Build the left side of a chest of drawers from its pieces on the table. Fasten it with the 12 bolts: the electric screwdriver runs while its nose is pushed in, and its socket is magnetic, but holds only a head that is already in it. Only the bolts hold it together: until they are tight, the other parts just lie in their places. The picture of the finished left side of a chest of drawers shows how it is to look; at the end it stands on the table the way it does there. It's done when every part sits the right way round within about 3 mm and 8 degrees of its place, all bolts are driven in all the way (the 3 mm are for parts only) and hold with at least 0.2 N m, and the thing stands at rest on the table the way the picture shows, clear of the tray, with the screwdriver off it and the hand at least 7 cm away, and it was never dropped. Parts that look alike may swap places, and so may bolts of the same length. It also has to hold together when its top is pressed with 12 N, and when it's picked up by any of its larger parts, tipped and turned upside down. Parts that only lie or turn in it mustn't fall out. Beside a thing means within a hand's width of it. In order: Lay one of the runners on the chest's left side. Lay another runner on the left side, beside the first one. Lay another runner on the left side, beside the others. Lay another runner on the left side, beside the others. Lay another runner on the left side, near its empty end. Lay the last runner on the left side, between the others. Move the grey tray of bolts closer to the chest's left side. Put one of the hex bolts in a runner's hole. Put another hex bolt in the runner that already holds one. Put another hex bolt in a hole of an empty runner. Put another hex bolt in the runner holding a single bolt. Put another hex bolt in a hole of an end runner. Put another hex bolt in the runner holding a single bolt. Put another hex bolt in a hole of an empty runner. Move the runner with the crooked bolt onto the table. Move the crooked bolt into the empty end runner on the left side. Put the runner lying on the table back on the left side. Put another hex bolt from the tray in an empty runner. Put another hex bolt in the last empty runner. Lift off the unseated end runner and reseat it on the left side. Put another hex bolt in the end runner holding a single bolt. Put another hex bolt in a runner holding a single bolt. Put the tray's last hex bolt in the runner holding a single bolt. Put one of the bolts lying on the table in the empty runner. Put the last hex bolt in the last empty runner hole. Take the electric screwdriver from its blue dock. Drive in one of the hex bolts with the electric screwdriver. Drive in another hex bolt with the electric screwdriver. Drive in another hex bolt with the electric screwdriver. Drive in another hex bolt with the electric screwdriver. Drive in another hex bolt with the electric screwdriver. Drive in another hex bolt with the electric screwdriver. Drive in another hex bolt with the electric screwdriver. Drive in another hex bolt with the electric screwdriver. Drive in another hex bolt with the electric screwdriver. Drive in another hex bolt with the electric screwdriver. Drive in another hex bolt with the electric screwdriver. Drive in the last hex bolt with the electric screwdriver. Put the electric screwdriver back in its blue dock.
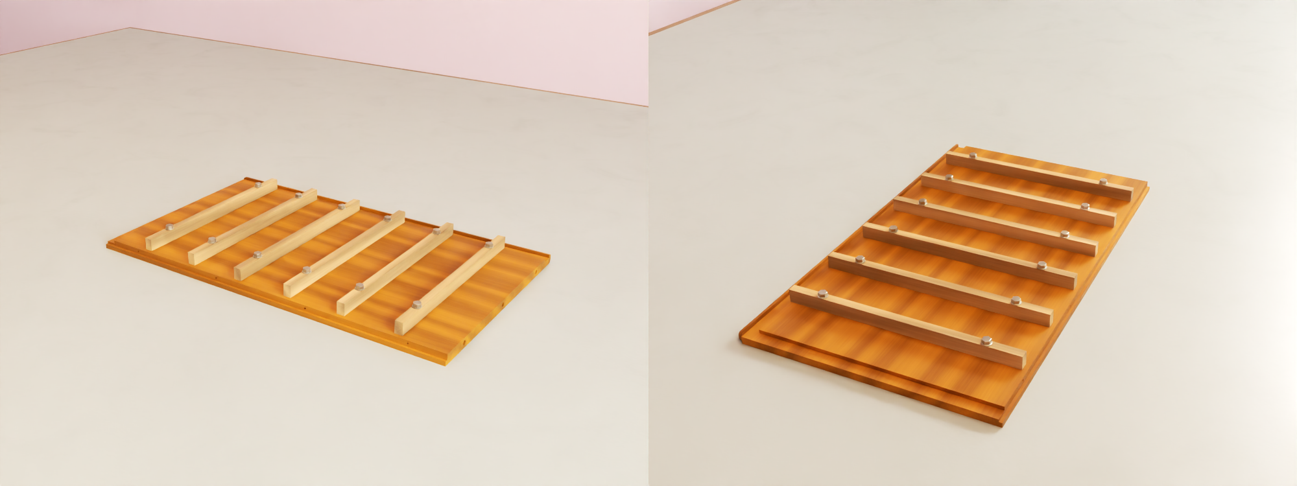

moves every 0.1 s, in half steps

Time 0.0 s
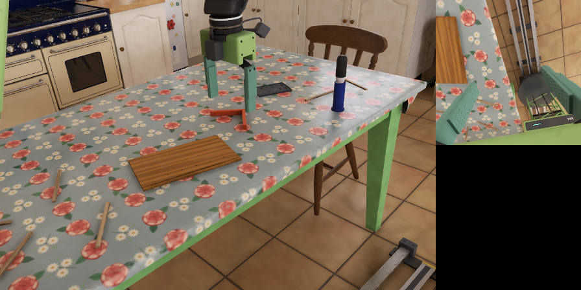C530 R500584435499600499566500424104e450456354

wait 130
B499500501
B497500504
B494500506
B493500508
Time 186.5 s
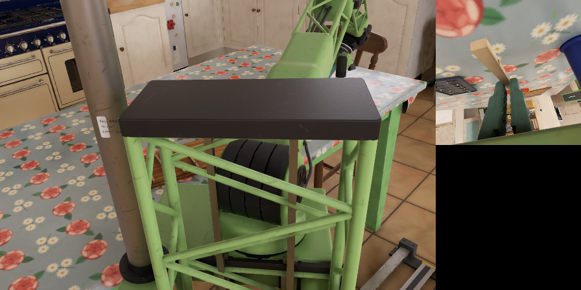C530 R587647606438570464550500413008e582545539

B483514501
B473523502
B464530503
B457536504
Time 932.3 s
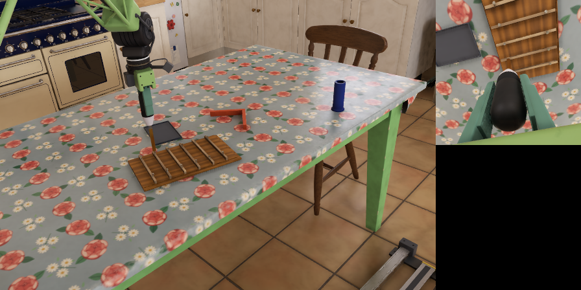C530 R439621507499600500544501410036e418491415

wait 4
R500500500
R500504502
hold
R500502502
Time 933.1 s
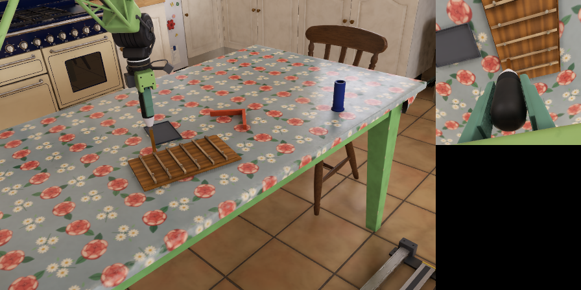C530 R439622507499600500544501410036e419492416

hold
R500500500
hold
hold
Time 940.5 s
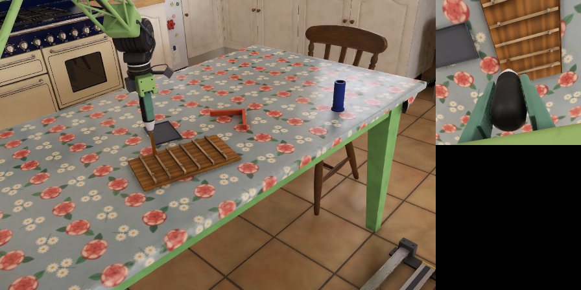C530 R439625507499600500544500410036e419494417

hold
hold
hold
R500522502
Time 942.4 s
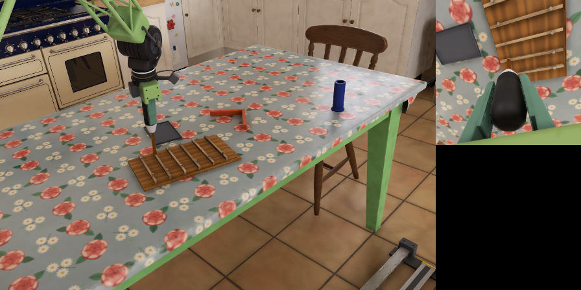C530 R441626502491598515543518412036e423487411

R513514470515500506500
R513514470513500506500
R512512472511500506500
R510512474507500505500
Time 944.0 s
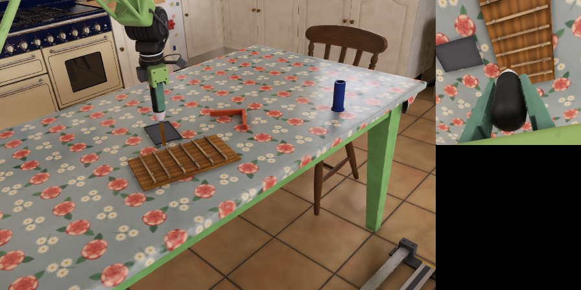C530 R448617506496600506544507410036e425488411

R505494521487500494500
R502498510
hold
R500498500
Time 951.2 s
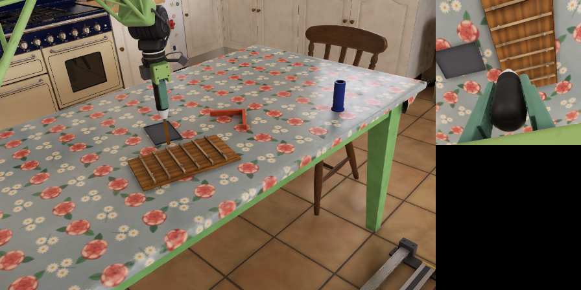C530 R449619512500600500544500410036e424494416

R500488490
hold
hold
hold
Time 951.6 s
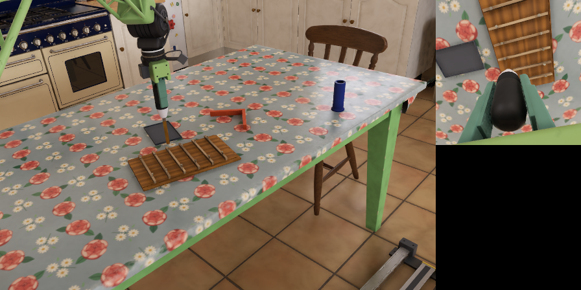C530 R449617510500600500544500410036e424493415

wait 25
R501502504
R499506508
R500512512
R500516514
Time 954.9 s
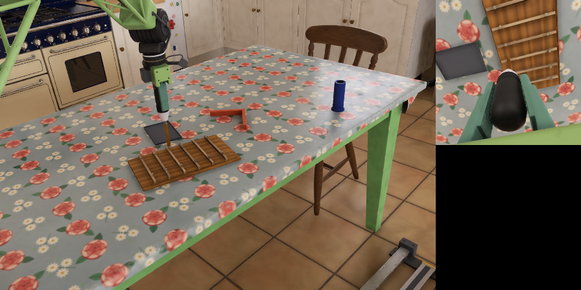C530 R449621513500600500544500410036e424497418

hold
hold
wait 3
R498498498
R495498497
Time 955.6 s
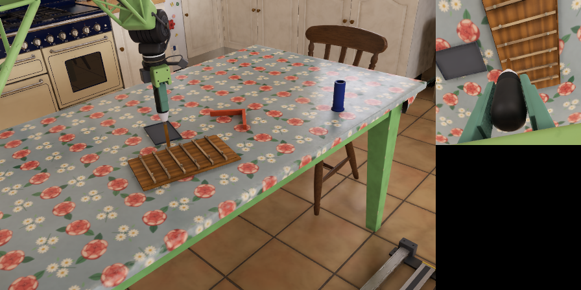C530 R449621513500600500544500410036e424497418

R498500498
hold
R500502502
R498502500
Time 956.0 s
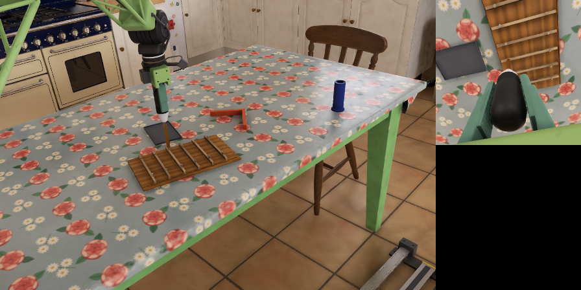C530 R449622513500600500544500410036e424497418

R500502500
hold
hold
R498500500
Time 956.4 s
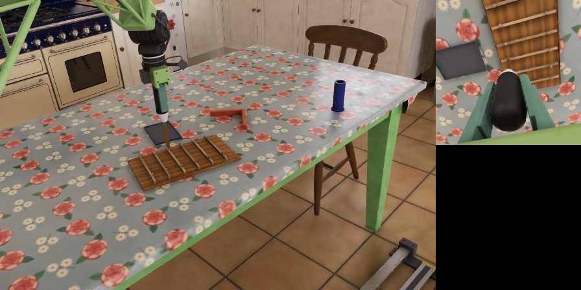C530 R449622513499600500544500410036e424497418

R498502498
hold
hold
R500502500
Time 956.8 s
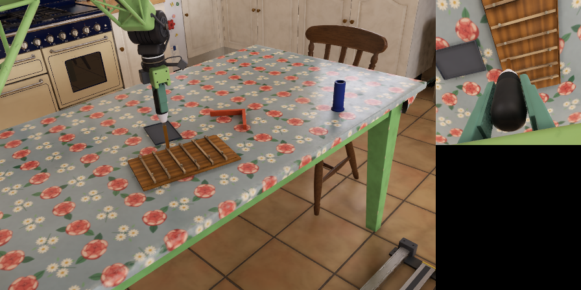C530 R448622512500600500544500410036e424497418

hold
hold
hold
hold
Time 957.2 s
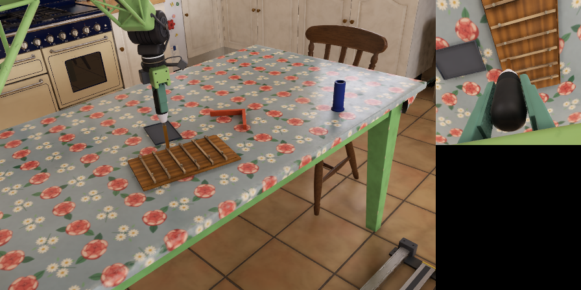C530 R448622512500600500544500410036e424497418

hold
hold
hold
R500500500
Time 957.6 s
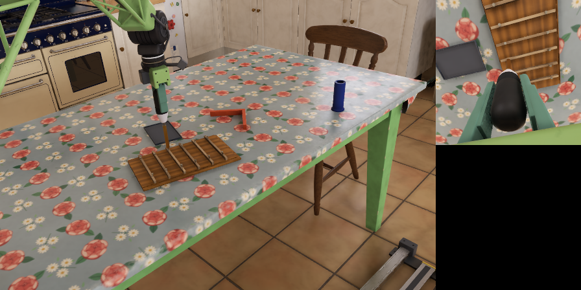C530 R448622512500600500544500410036e424497418

R502494500
R502486498
R503480493
R502476489
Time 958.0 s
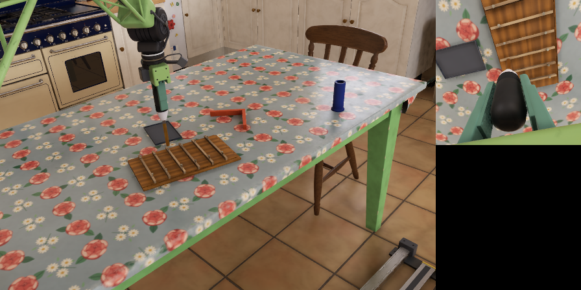C530 R449619511500600500544500410036e424495417

R502480488
R500484490
R501490496
hold
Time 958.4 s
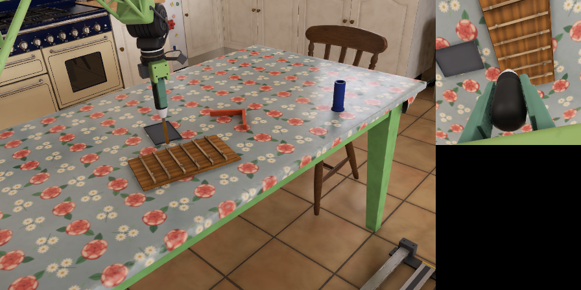C530 R449617510500600500544500410036e424493415

R500496500
hold
hold
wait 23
R501502504
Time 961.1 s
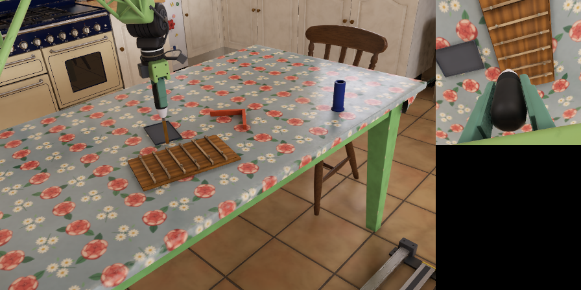C530 R449617510500600500544500410036e424493415

R499508508
R498514511
R497516509
R499512504
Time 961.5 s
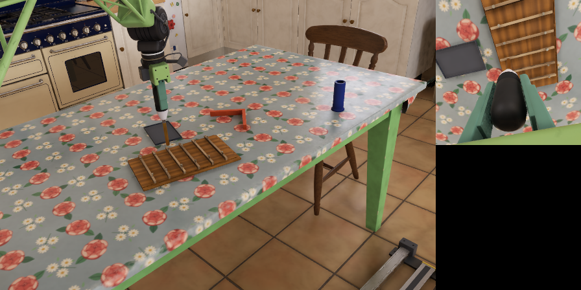C530 R449620512500600500544500410036e424495417

R498508502
hold
hold
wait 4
R500500500
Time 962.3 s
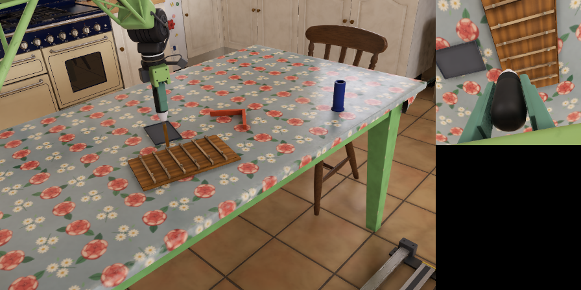C530 R448621512500600500544500410036e424496418

R500506502
R500508502
R500504500
R502500500
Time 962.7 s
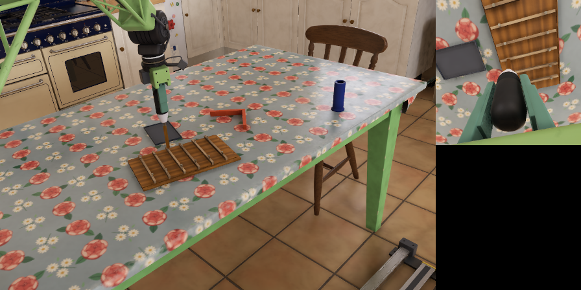C530 R448622512500600500544500410036e424496418

R502502500
R500502502
R500504500
hold
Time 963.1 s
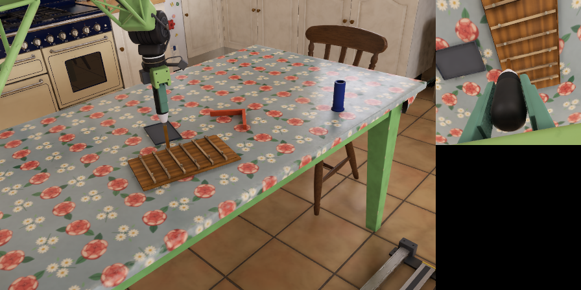C530 R449622512500600500544500410036e424497418

R498504502
hold
hold
hold
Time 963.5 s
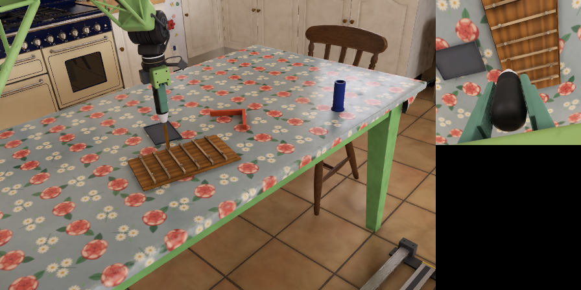C530 R448622513500600500544500410036e424497419

hold
hold
hold
hold
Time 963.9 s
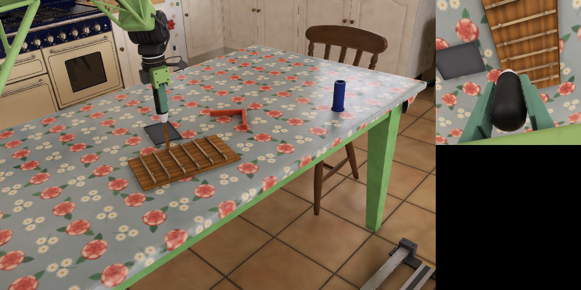C530 R448622513500600500544500410036e424497419

R500504500
R500506500
R500508500
R500510500
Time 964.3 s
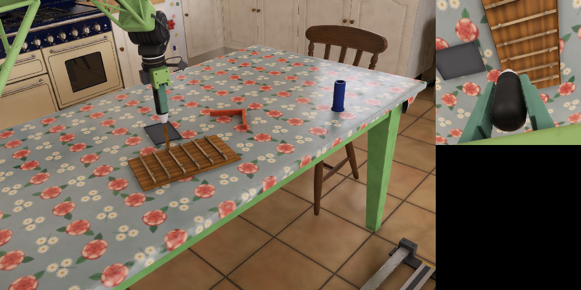C530 R449623513500600500544500410036e424497419

R500510500
R498510500
R498510500
hold
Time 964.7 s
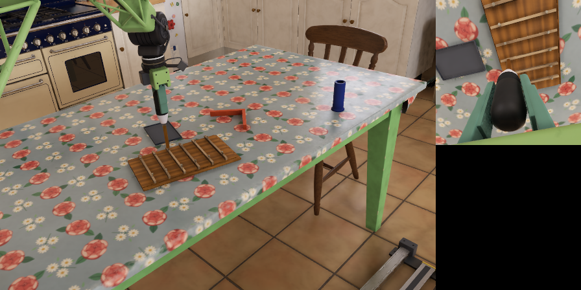C530 R448623513500600500544500410036e424497419

hold
R500506502
hold
hold
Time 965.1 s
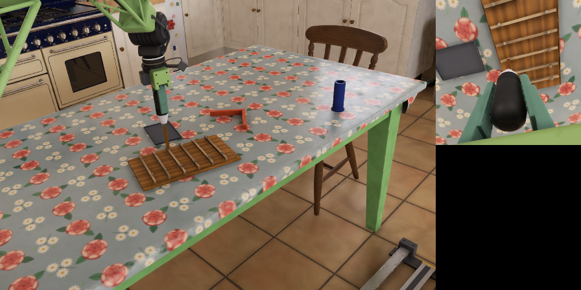C530 R448623513500600499544500410036e424498419

hold
hold
hold
hold
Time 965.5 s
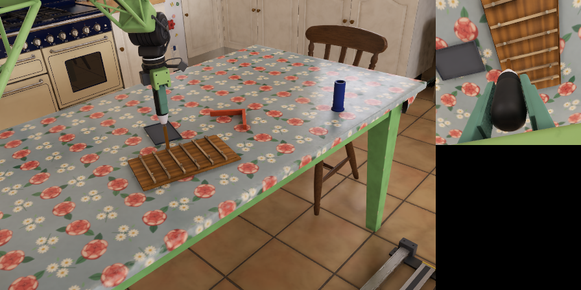C530 R448623512500600499544500410036e424498419

R500508500
R500510500
R500510502
R500510502
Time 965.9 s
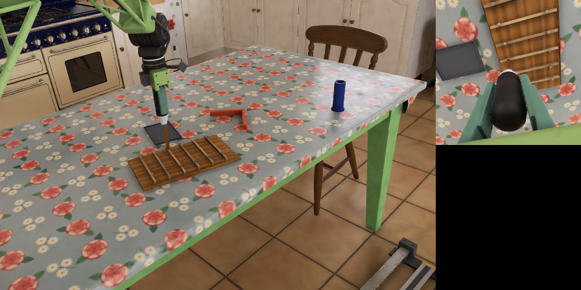C530 R448624512500600500544500410036e424498419

hold
R500512500
hold
hold
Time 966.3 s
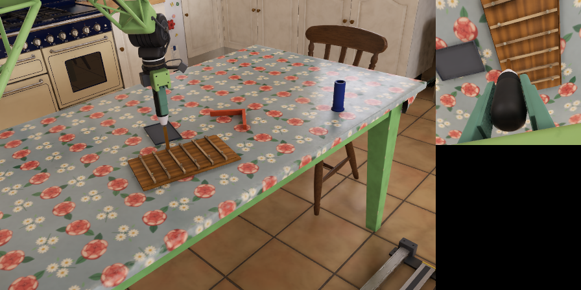C530 R448624512500600500544500410036e424498419

R500512502
hold
hold
hold
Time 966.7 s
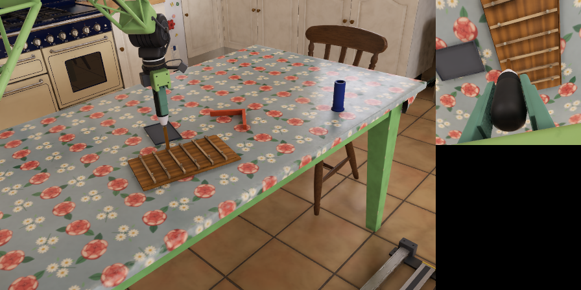C530 R448624512500600500544500410036e424498419

hold
hold
hold
R500512502
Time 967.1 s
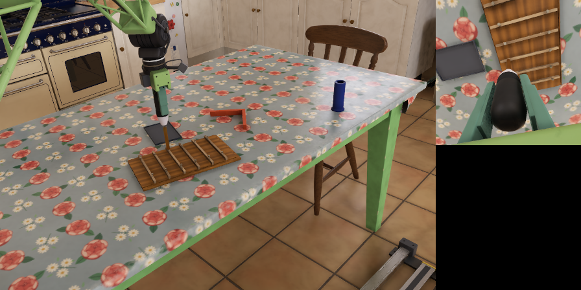C530 R448624512500600500544500410036e424498419

R500516502
R500520502
R500522500
hold
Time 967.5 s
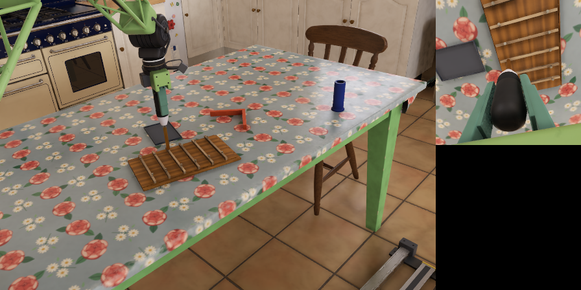C530 R448625512500600500544500410036e424498420

R500524502
hold
hold
hold
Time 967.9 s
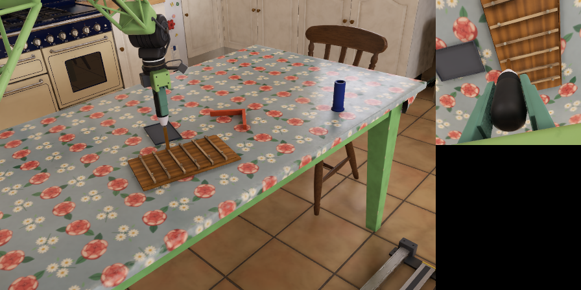C530 R448625512500600499544500410036e424498420

hold
R500524500
hold
R500526502
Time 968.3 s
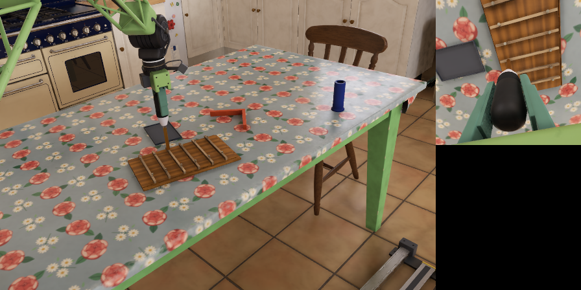C530 R448625512500600500544500410036e424498419

hold
hold
hold
hold
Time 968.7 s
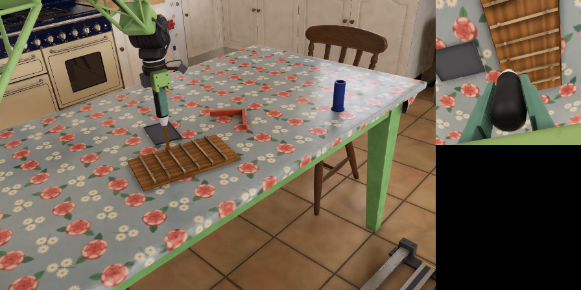C530 R448625512500600499544500410036e424499420

hold
hold
hold
R500526500
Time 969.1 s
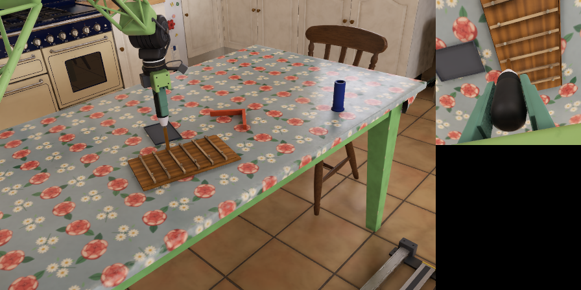C530 R448625512500600499544500410036e424499420

hold
hold
R500524502
hold
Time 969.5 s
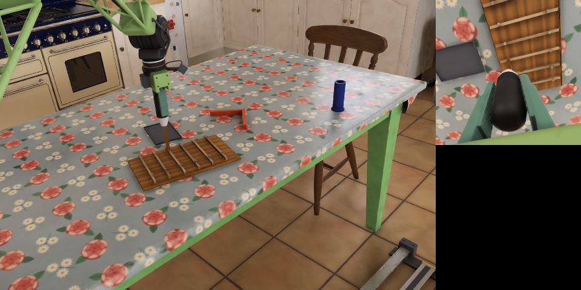C530 R448625512500600500544500410036e424498420

R500524502
hold
hold
hold
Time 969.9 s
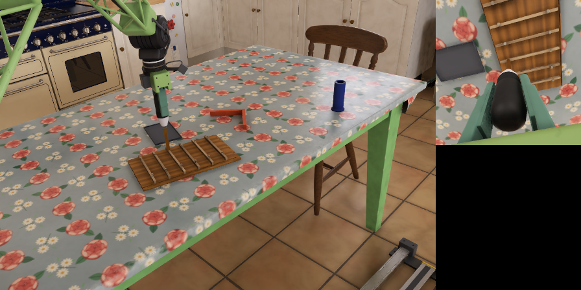C530 R448625512500600500544500410036e424499420

hold
R500524502
hold
hold
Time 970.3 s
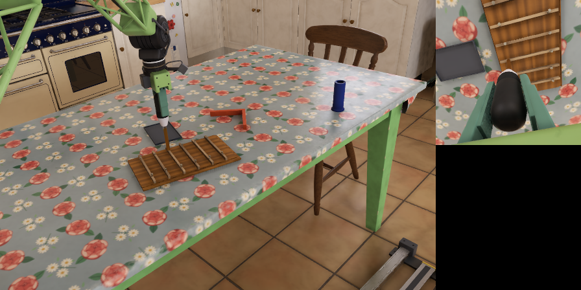C530 R448625512500600499544500410036e424499420

hold
hold
hold
hold
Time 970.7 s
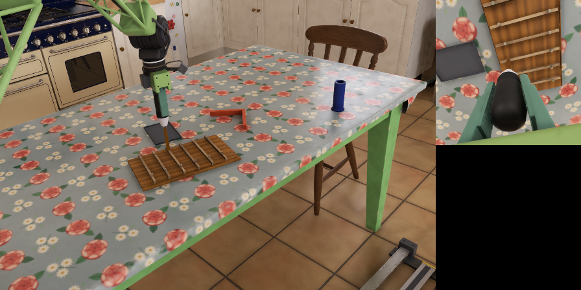C530 R448625512500600499544500410036e424499420

hold
R502522498504500501500
R507520491507500503500
R511518482513500506500
